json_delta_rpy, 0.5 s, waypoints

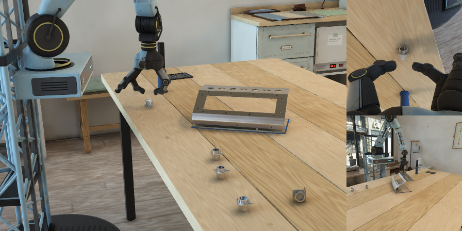R 382 270 50, -3 3 -100, -94 33 4, 37, tips 0 -31 158, 30 122 159, 0 29 159, -30 122 159. Camera 409 -1680 579, 3 95 -31, 100 -4 -3

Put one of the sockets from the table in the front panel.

{"arm": {"position": {"x": -2.5, "y": -10.3, "z": -41.4}, "rotation": {"roll": 1.7, "pitch": 2.0, "yaw": 0.9}, "thumb": {"thumb_x": 0.0, "thumb_y": -0.8, "thumb_z": 0.0}, "index": {"index_x": 0.0, "index_y": 3.5, "index_z": -2.2}, "middle": {"middle_x": 0.0, "middle_y": 0.1, "middle_z": 0.4}, "ring": {"ring_x": 0.0, "ring_y": 3.5, "ring_z": -2.2}}}
